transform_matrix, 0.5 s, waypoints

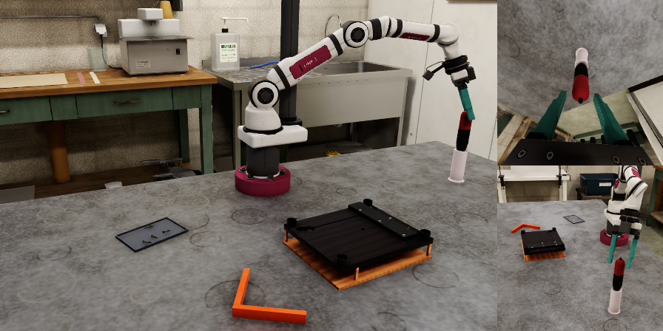R 202 589 219, 24 30 -93, -78 63 0, 53. Camera 1182 -538 537, -87 36 -34, 38 92 0
matrix: -0.581 -0.779 0.235 0.202 -0.721 0.627 0.297 0.589 -0.379 0.003 -0.926 0.219; gripper: 0.053

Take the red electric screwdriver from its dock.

matrix: -0.581 -0.780 0.235 0.201 -0.721 0.626 0.298 0.588 -0.379 0.004 -0.925 0.161
